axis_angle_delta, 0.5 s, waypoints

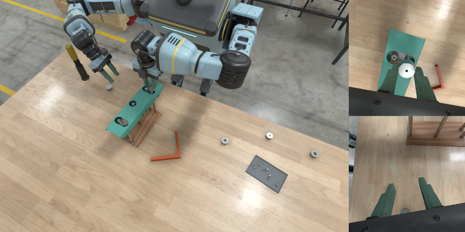R 405 -243 142, 0 53 -85, 98 17 11, 45. L 421 -13 221, 0 -2 -100, 0 100 -2, 30. Base. Camera 904 370 901, -47 -27 -84, -46 89 -2

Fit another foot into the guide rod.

right position: -0.5 -5.3 -4.5; rotation: -0.97 0.09 -0.21 22.1; gripper: 4.6
left position: 0.0 0.0 -1.5; rotation: 1.00 0.00 0.02 1.0; gripper: 1.5
base: 0.0 0.0 0.0
